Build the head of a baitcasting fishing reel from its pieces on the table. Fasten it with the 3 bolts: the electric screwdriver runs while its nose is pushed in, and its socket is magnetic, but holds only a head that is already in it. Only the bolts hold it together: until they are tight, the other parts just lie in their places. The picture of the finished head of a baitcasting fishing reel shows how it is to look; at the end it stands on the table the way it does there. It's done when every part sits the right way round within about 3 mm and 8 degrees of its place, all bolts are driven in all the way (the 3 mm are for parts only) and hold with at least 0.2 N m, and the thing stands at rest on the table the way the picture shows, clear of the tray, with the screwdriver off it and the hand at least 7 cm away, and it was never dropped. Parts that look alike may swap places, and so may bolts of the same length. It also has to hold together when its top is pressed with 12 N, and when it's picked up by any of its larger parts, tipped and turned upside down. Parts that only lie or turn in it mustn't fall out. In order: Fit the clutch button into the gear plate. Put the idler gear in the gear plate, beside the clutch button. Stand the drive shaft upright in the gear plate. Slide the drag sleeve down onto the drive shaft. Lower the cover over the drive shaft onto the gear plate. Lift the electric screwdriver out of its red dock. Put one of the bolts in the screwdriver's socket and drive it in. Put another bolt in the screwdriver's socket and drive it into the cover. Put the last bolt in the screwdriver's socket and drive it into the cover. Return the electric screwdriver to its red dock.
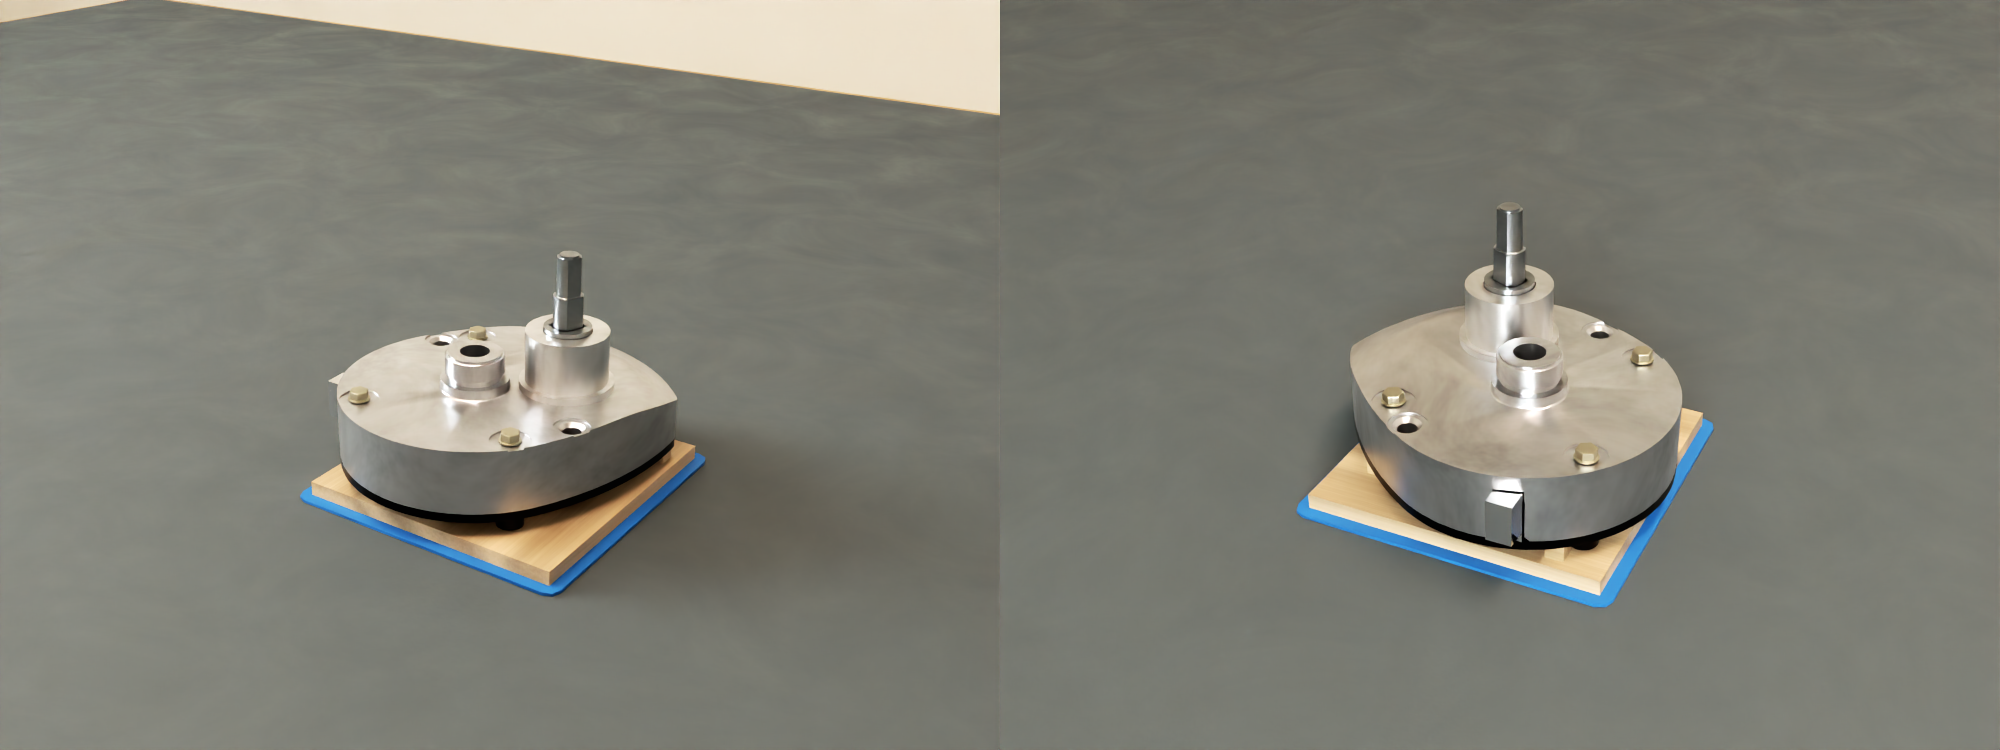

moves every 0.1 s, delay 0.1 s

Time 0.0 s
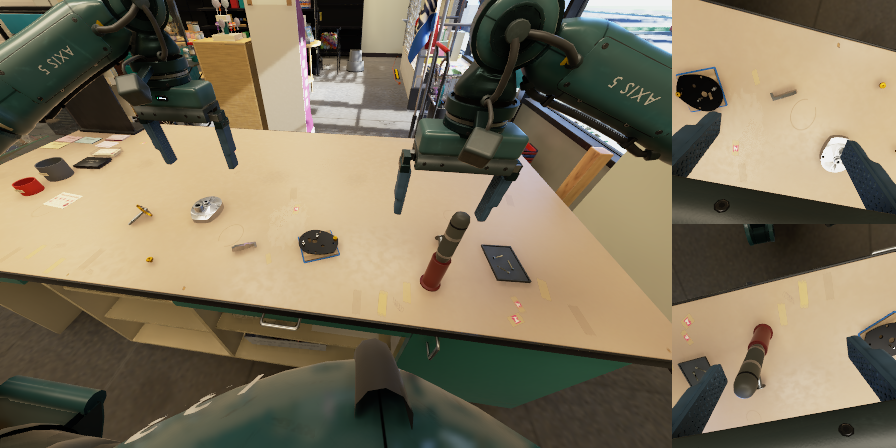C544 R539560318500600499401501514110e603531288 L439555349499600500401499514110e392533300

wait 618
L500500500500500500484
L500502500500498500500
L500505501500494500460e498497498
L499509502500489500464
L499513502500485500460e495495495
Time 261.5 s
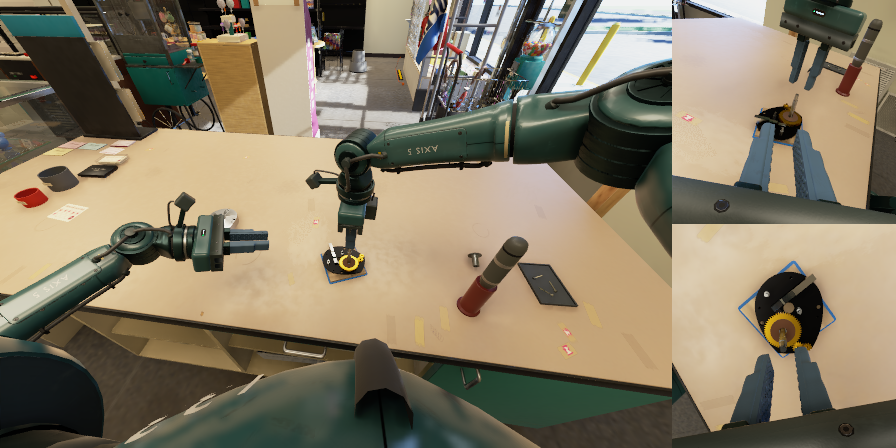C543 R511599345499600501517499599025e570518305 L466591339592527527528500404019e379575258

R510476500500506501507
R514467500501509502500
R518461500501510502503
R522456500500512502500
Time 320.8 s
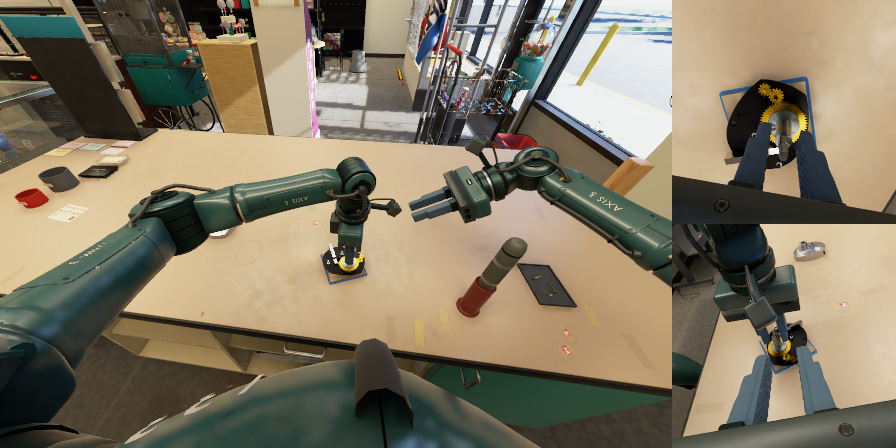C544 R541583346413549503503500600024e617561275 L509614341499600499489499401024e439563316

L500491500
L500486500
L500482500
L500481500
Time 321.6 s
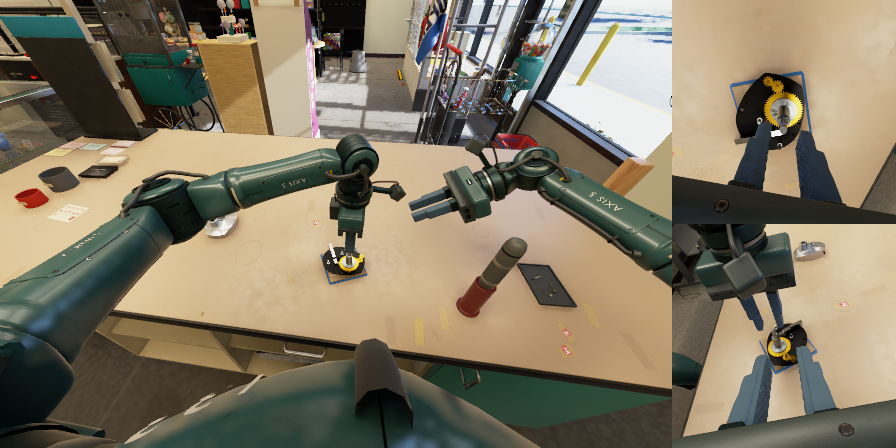C544 R541583346413549503503500600024e617561275 L509603341499600499488499401024e439558317

hold
hold
hold
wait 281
L499500500500499500519
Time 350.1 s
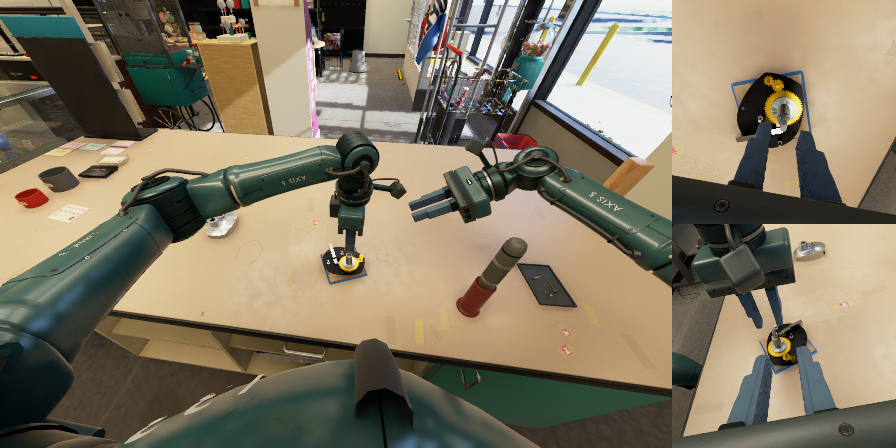C544 R541583346413549503503500600024e617561275 L509602341499600499489499401024e439558317

L495500502500497500500
L490500505500495500540
L481500508500491500540
L473501511500486500540
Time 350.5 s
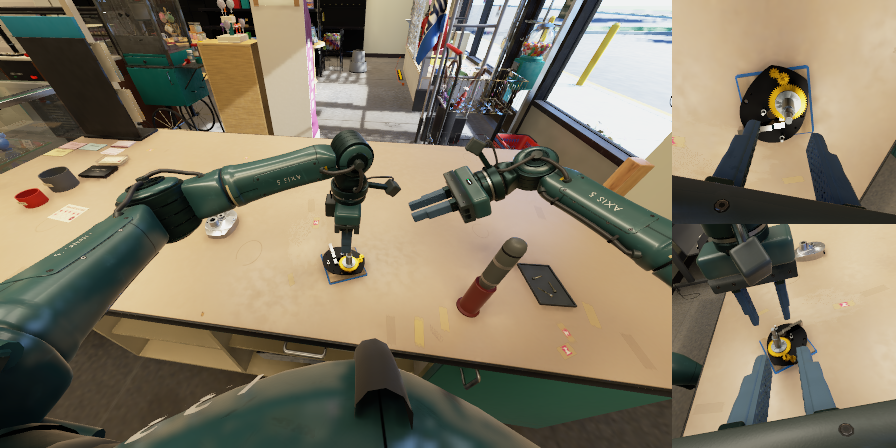C544 R541583346413549503503500600024e617561275 L506602342499600499494499400048e437558317

L464502515500482500540
L458502519500479500540
L454503521500477500539
L454504521500476500500
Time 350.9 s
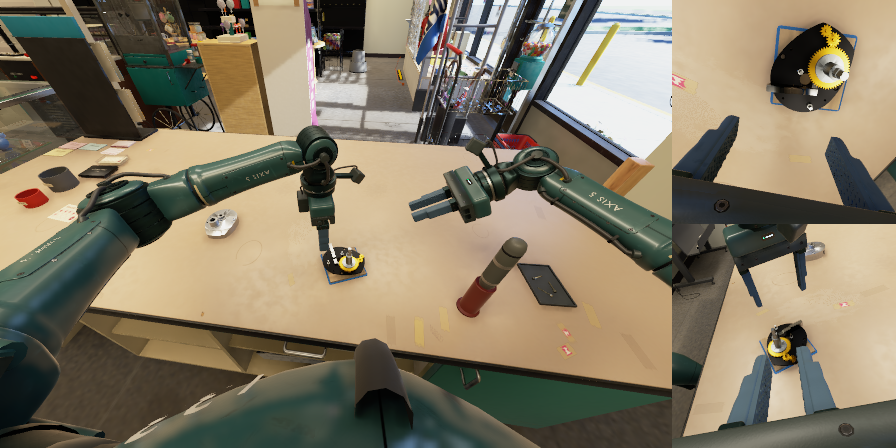C544 R541583346413549503503500600024e617561275 L490603349499600499523499403084e426558315

L454504521500476500500
L454503521500476500500
L453504521500476501500
L453504521500476501500
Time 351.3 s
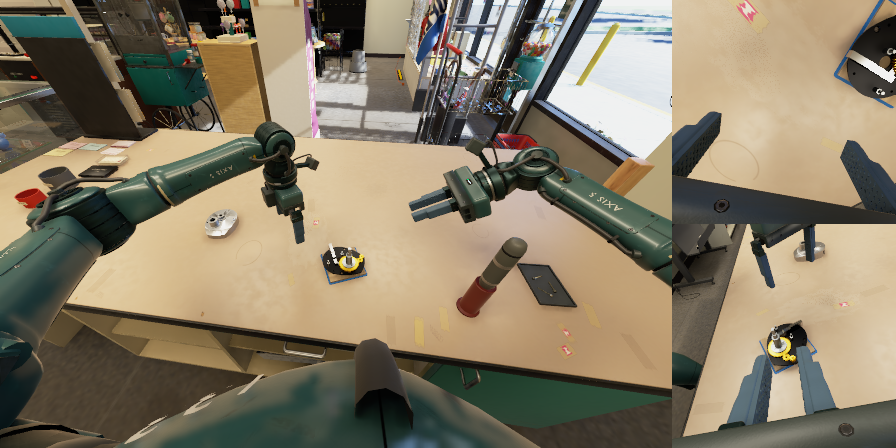C544 R541583346413549503503500600024e617561275 L469605358500600499556499417110e414558310

L454503520501476500500
L454502520501476500500
L453501522500476501500
L454501523500476501500
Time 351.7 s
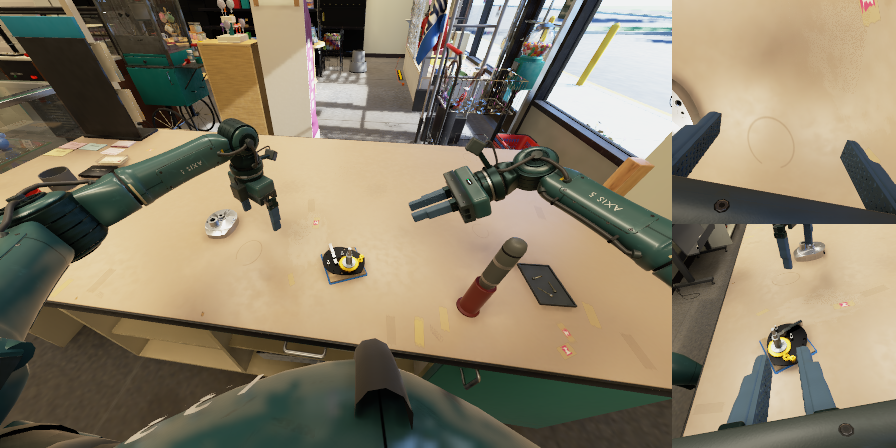C544 R541583346413549503503500600024e617561275 L449606366500600499582500442110e406557306

L455503521500476500500
L455505519501477500500
L456505519501478501500
L459506517500479501500
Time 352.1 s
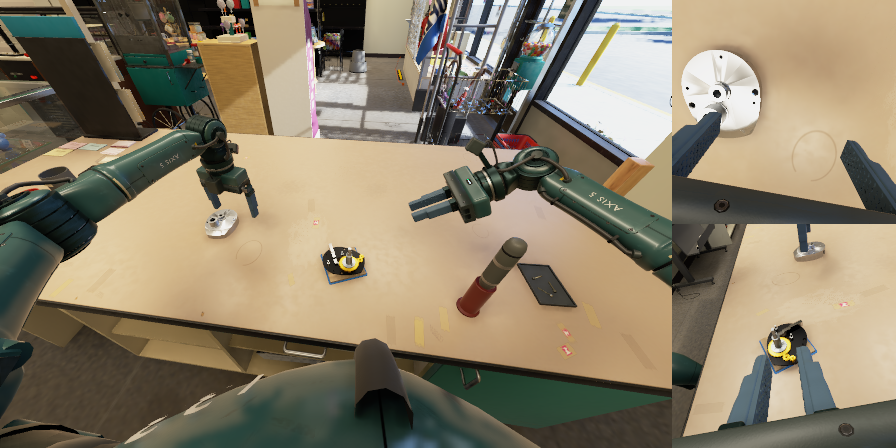C544 R541583346413549503503500600024e617561275 L430608375500600499597500475110e404556305

L467508514500483500500
L475510511501487500500
L484511507501492501500
L492511504500496501500
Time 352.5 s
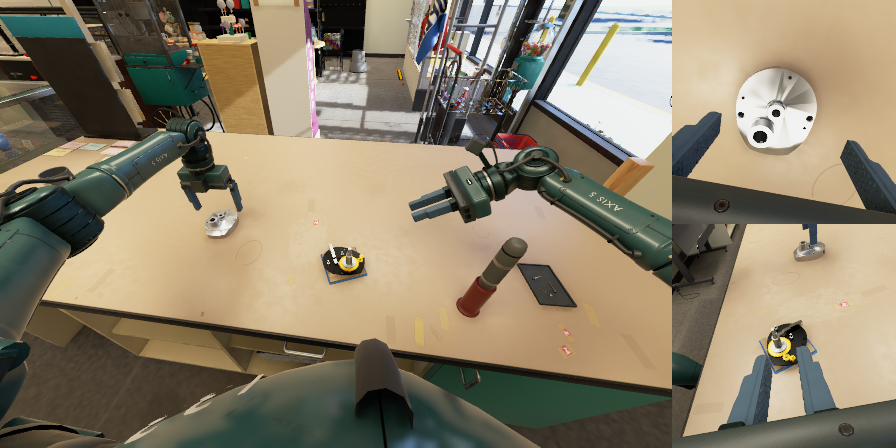C544 R541583346413549503503500600024e617561275 L416611380500600499600500498110e406555307

L497509501
L499506500
L499503500501500500500
hold
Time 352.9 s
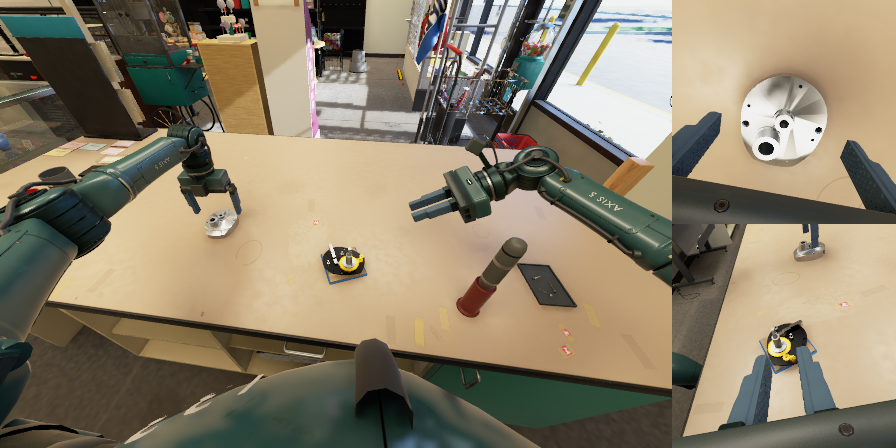C544 R541583346413549503503500600024e617561275 L415615381499600499600501500110e407556307

hold
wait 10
L500501500
L500504500
L500509500
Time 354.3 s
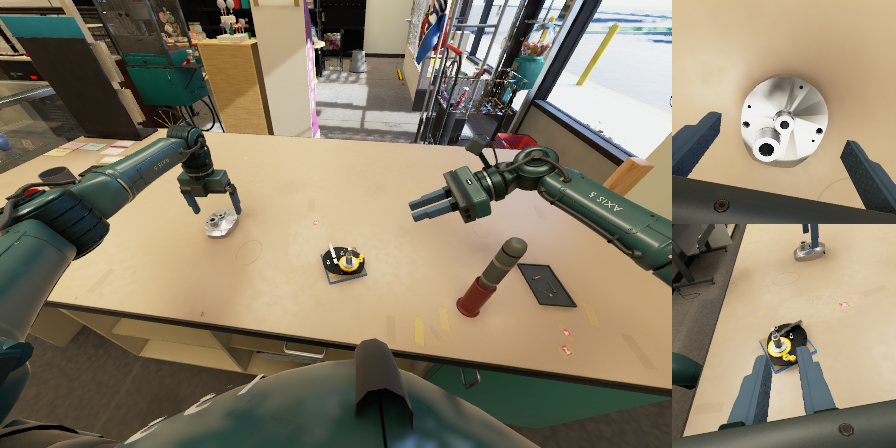C544 R541583346413549503503500600024e617561275 L415615381500600500600500501110e407557307

L500514501
L500516501
L500515500500500499500
L500514499
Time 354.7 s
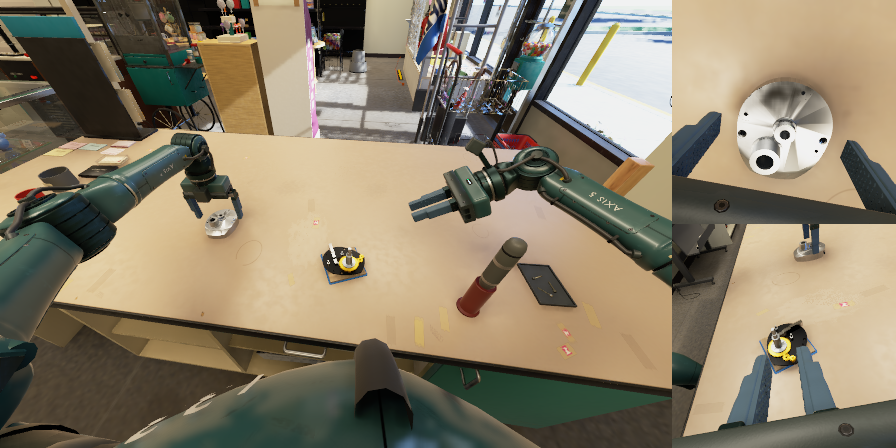C544 R541583346413549503503500600024e617561275 L415620381500600499600500501110e408558307

L500512500
L500508500
L500505501
hold
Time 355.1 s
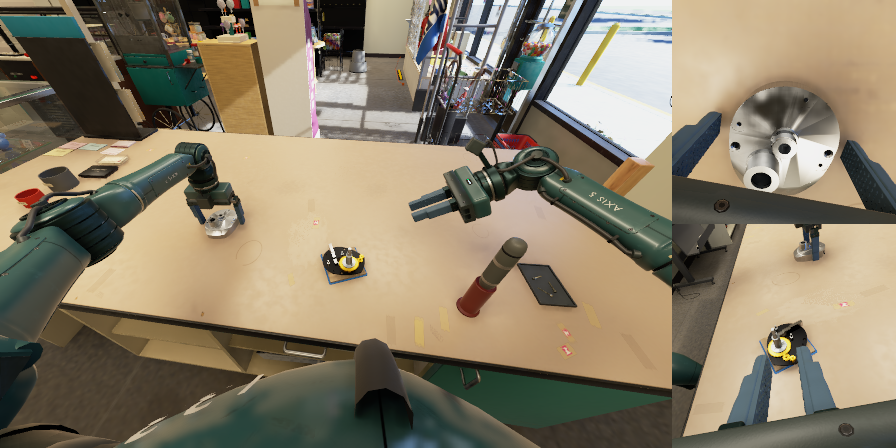C544 R541583346413549503503500600024e617561275 L415625381500600499600500501110e410560307

L500501500
hold
L500500500500500500460
L500500500500500500460
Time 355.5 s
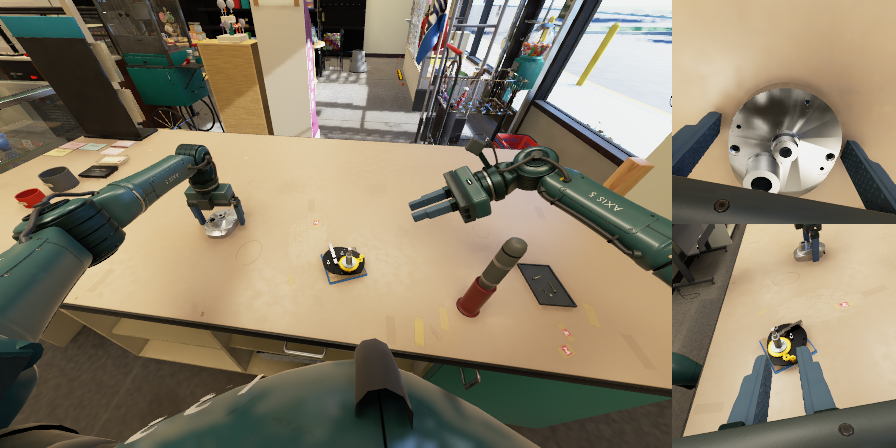C544 R541583346413549503503500600024e617561275 L415626381500600499600500501110e410561307

L500500500500500500460
L500500500500500500460
L500500500500500500460
L500500500500500500490
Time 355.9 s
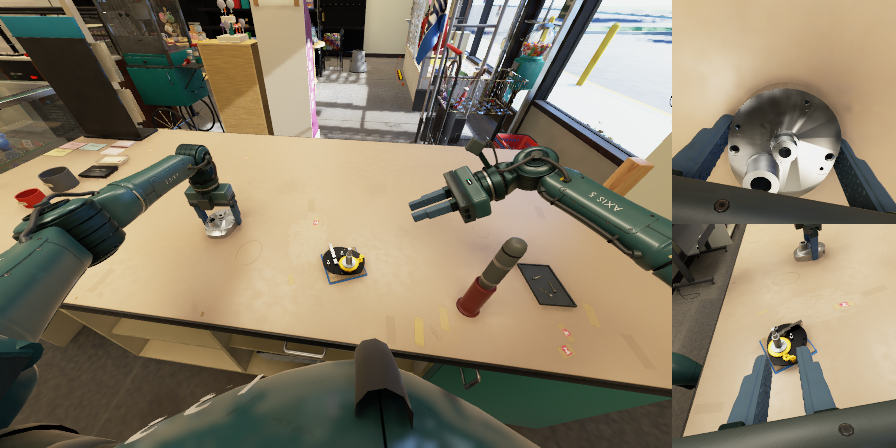C544 R541583346413549503503500600024e617561275 L415626381500600499600500501088e410561308

L500499500500500500490
L500497500500500500490
L500493500
L500488500
L500483500
L501481500
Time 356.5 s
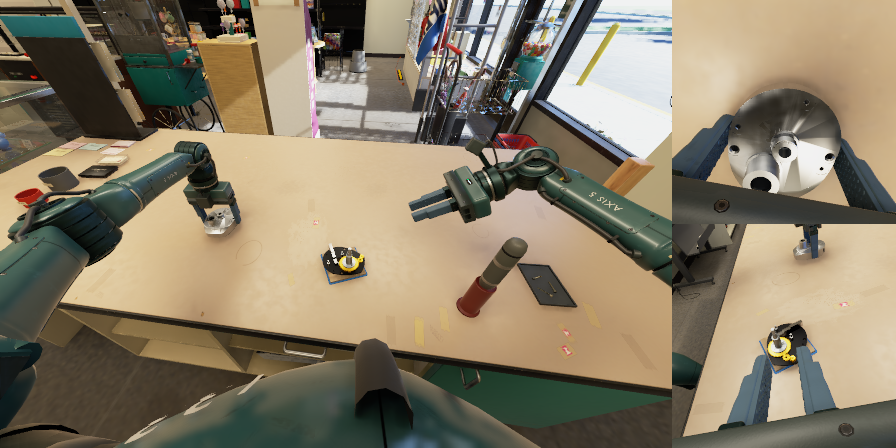C544 R541583346413549502503500600024e617561275 L415623381500600500600500501088e409560307

L501483500
L501488500
L500492500
L500496500
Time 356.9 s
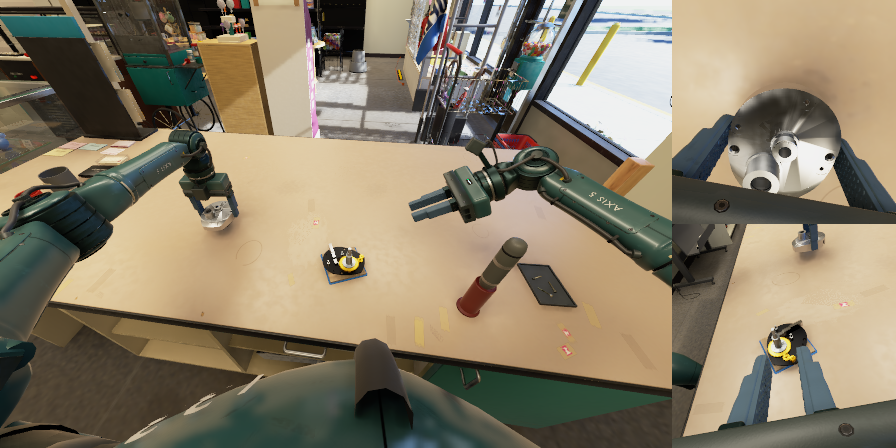C544 R541583346413549503503500600024e617561275 L415617381500600500600500501088e407557307

hold
hold
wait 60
L502498499
L506498497500498500500
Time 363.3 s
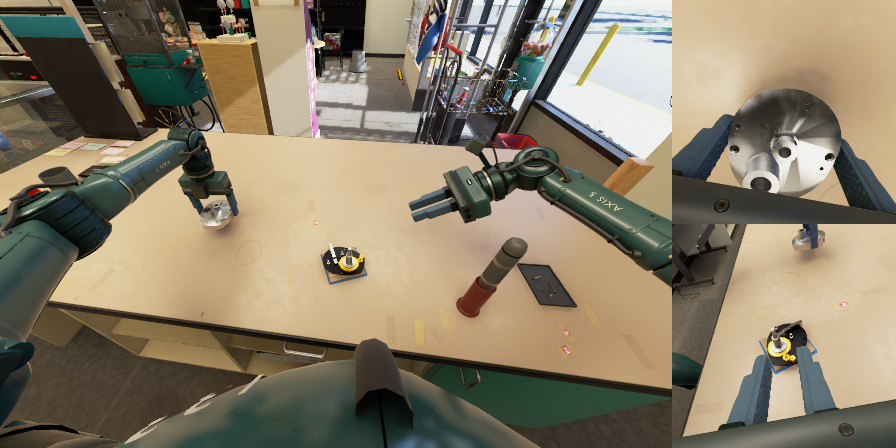C544 R541583346413549503503500600024e617561275 L415616381500600500600500501088e407557307

L512497494500495500500
L520495491500491500500
L528492488499488500500
L535491485499485500500
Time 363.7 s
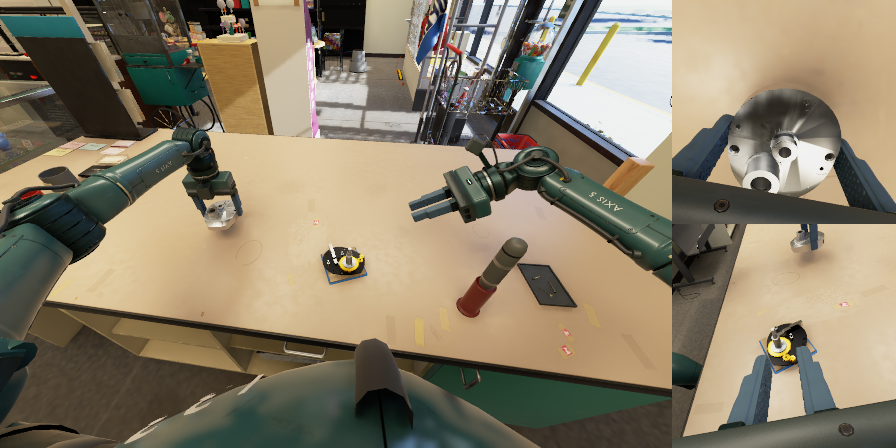C544 R541583346413549502503500600024e617561275 L420615379500600500600500508088e405558306

L540491483499483500500
L543491481500482500500
L544490480500481500500
L543488481499481500500
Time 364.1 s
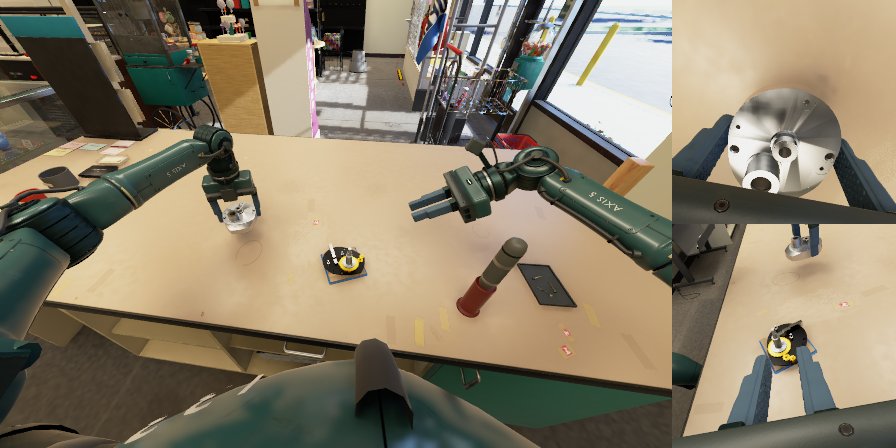C544 R541583346413549502503500600024e617561275 L437611372500600500595500532088e405559305

L543488482499481499500
L544489482500481499500
L543490482500481500500
L542489482499481500500e519507508
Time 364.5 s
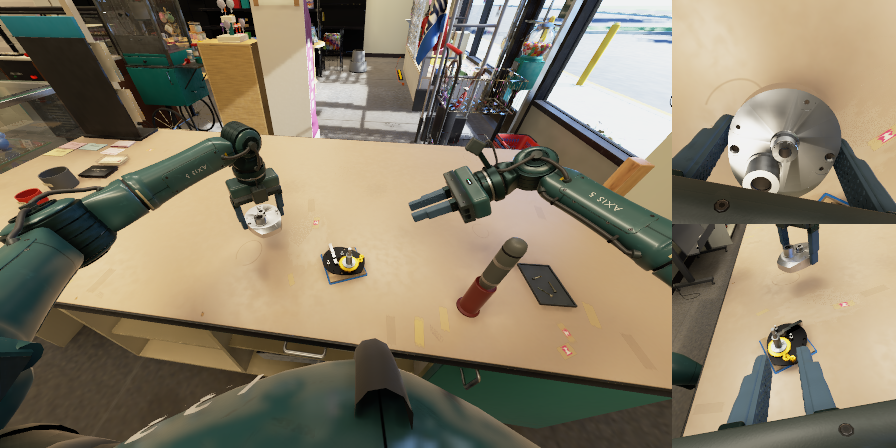C544 R541583346413549502503500600024e617561275 L456607364500600500582500558088e408560307

L542489482499481500500
L543490482499481500500
L543489482500481500500e521494510
L544489482500481500500e520486511
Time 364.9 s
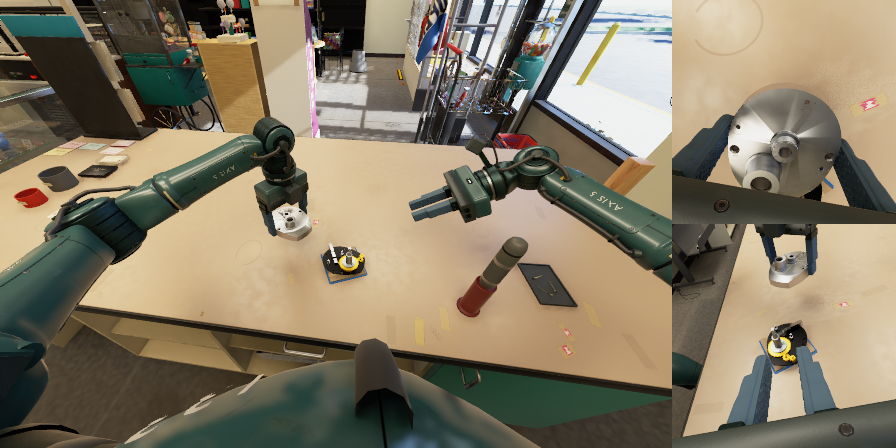C543 R542581350413549504504500600024e617559278 L476600361500600499563501577088e418560315

L543490482500482499500e522486511
L542492482500482499500
L537495484500484500500
L531499487499487500500
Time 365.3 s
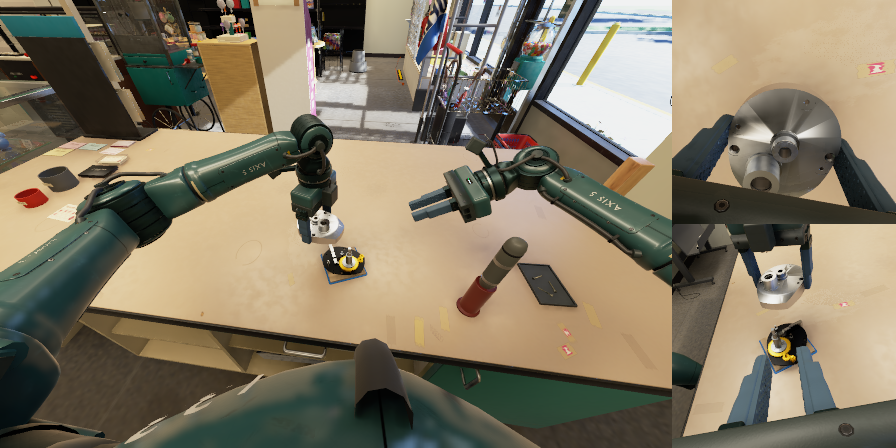C543 R542581350413549504504500600024e617559278 L494596353500600500540500592088e428556320

L522503490499490500500
L514507493500494500500
L508508497500497499500
L504506499
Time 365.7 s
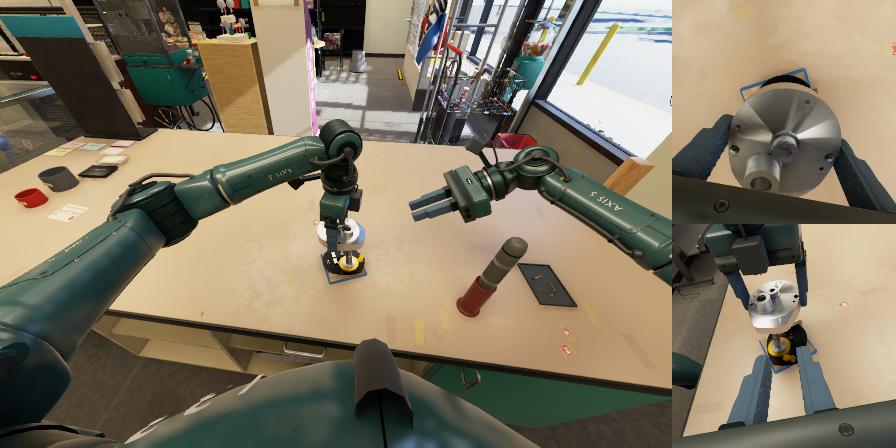C543 R542581350413549504504500600024e617559278 L504598349500600500525500597088e436557321

L501503500
hold
hold
hold
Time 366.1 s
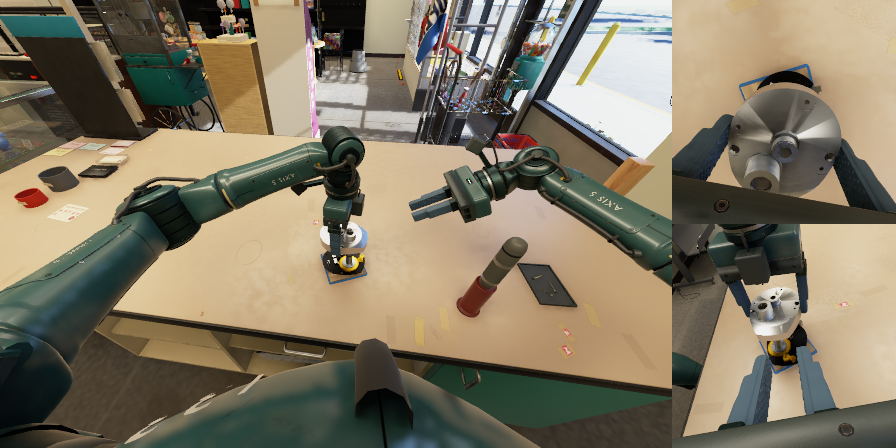C543 R542581350413549504504500600024e617559278 L505600349501600499524500597088e437558321

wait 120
L500501501
L501503501501500500500
L501506501
L500509501
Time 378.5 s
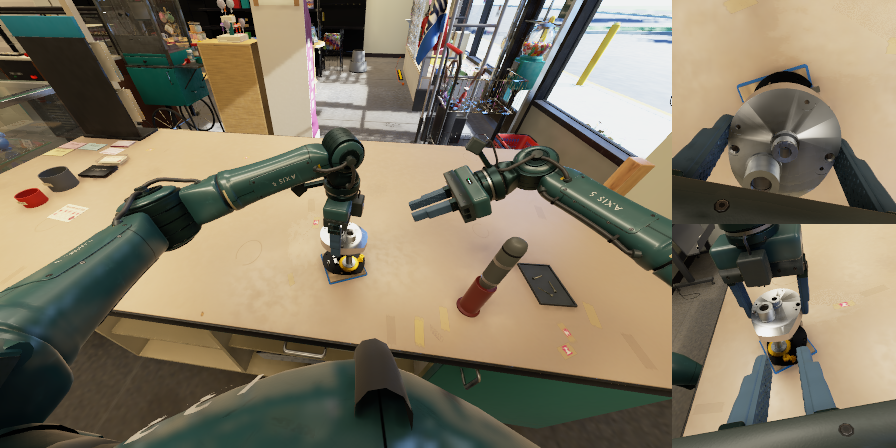C543 R542581350413549504504500600024e617559278 L506601349501600500524500597088e437559321

L500513501
L500516501
L501517500
L500516499
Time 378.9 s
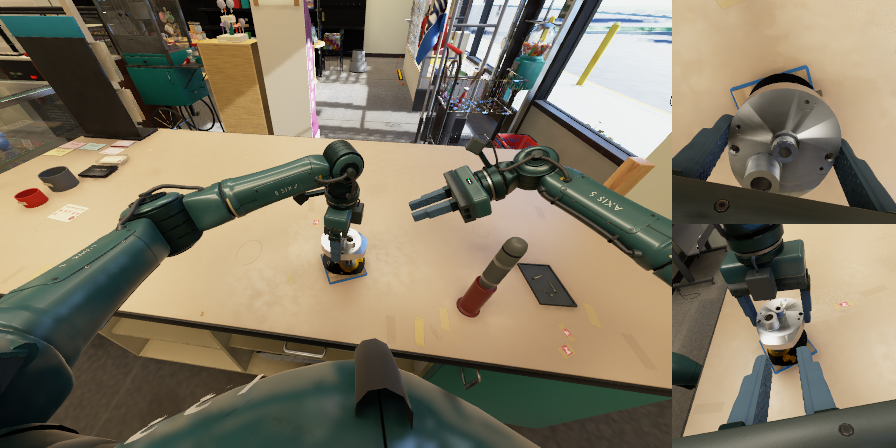C543 R542581350413549504504500600024e617559278 L506607350500600500524500597088e437561320

L500512500
L500507500
L500504500
hold
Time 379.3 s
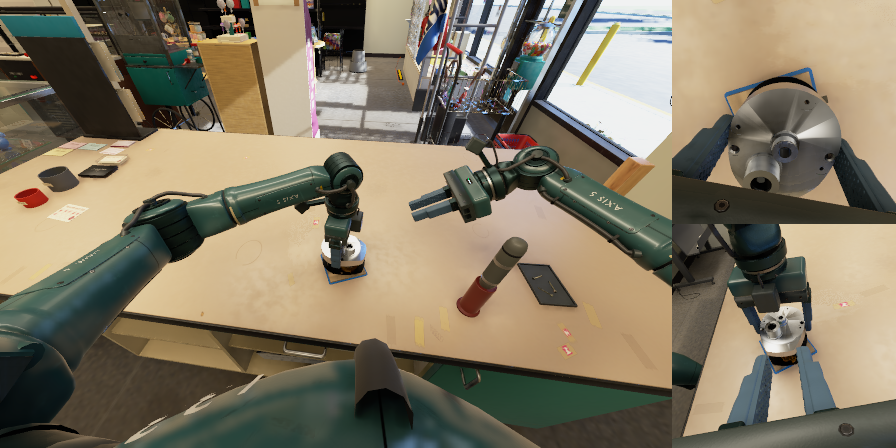C543 R542581350413549504504500600024e617559278 L506612349501600500524500597088e437563319

hold
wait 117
L501500499
L501501499
L501503499
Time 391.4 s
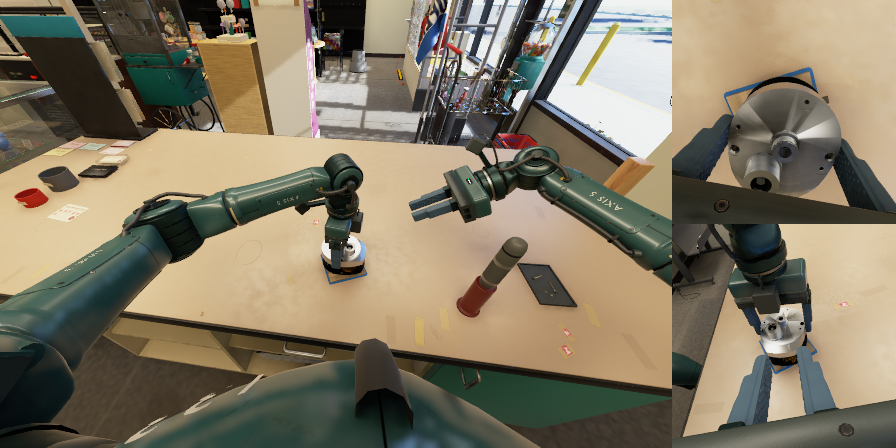C543 R542581350413549504504500600024e617559278 L506612349501600500524500597088e437564319

L501504500
L500504500
L500504500
L499504500
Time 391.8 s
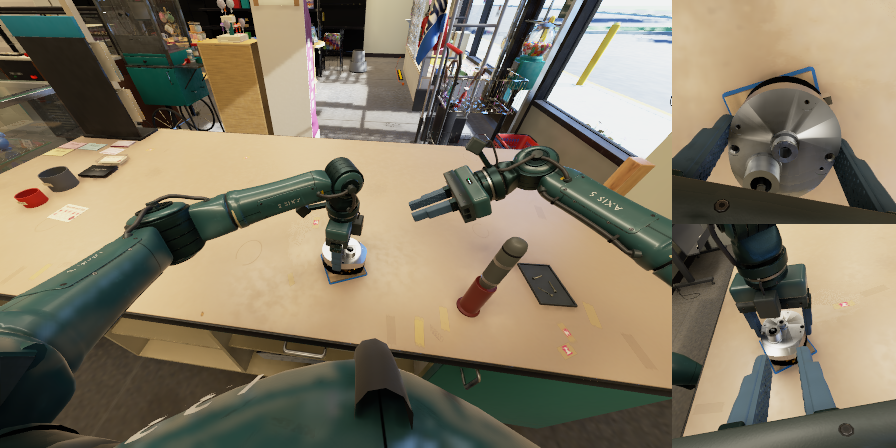C543 R542581350413549504504500600024e617559278 L506614349501600500524500597088e437564319

L500504500
L500505500
L500505500
L500505500
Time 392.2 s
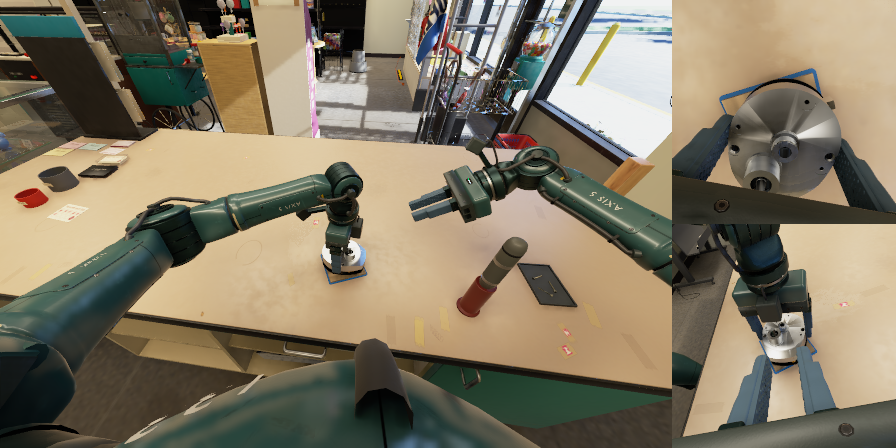C543 R542581350413549504504500600024e617559278 L506617349500600500524500597088e437565318

L500504500
L500503500
L500502500
L500502500
